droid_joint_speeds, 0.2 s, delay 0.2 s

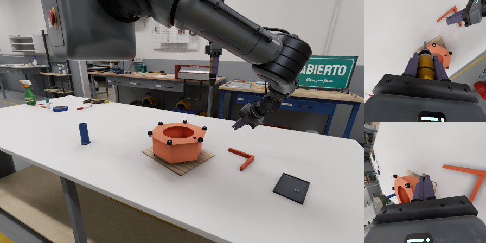R joints 56 41 -72 68 -58 21 -90, 548 -181 913, 3 70 -71, 34 -68 -65, 3. L joints 119 -5 -122 75 -64 36 -48, 529 -33 1154, 0 0 -100, -62 -78 0, 35. Torso joints 519. Base. Camera -178 -644 1221, 61 72 -33, 77 -64 2

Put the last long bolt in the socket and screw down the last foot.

[0.18, -0.14, -0.27, 0.04, 0.20, 0.32, -1.16, 1.00, 0.00, 0.00, 0.00, 0.00, 0.00, 0.00, 0.00, 1.00, 0.000, 0.000, 0.000, 0.00]
